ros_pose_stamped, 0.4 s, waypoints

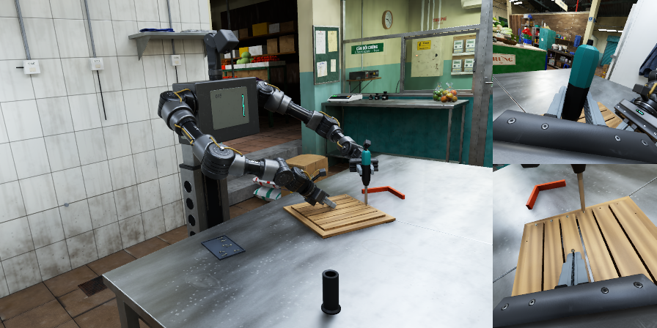R 591 89 40, 33 70 -64, 90 -43 0, 2. L 685 184 169, 58 -82 0, -82 -58 -1, 32. Base. Camera 1369 -1083 588, -71 66 -25, 69 72 -7
right_pose: {position: {x: 0.5911, y: 0.0894, z: 0.0397}, orientation: {x: -0.764, y: -0.485, z: -0.360, w: 0.228}}
right_gripper: {position: 0.0019}
left_pose: {position: {x: 0.6852, y: 0.1836, z: 0.1687}, orientation: {x: 0.627, y: -0.329, z: 0.629, w: 0.321}}
left_gripper: {position: 0.0319}
base: {forward: 0.0000, left: 0.0000, turn_left: 0.000}

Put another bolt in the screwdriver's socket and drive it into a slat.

right_pose: {position: {x: 0.5917, y: 0.0888, z: 0.0369}, orientation: {x: -0.765, y: -0.486, z: -0.358, w: 0.227}}
right_gripper: {position: 0.0034}
left_pose: {position: {x: 0.6852, y: 0.1837, z: 0.1612}, orientation: {x: 0.630, y: -0.328, z: 0.626, w: 0.322}}
left_gripper: {position: 0.0004}
